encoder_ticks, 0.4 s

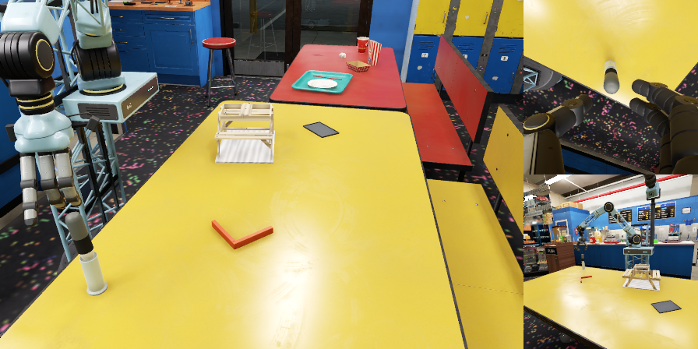R joints 53 34 -24 93 17 55 -14, 305 -665 286, 2 -1 -100, 36 -93 2, 56, tips 0 -40 175, 30 39 178, 0 39 178, -30 121 160. Torso joints 511. Base. Camera 825 -1326 729, -12 86 -49, 99 14 -1
2655,2433,1779,3107,2239,2676,1891,56,0,-40,175,30,39,178,0,39,178,-30,121,160,511,0,0,2048

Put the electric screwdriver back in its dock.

2655,2432,1778,3104,2238,2682,1892,57,0,-41,175,30,39,178,0,40,178,-30,125,156,511,0,0,2048
